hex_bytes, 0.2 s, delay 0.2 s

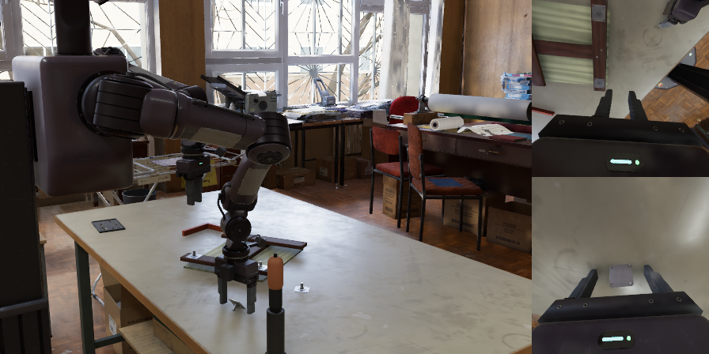R -77 635 1403, 0 100 0, 77 0 -63, 84. L -205 413 1620, 0 100 0, -43 0 -90, 29. Base. Camera 651, 0 21 98, 100 0 0

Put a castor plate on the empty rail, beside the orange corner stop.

800800800800800800990800800800800800800BD5800800800
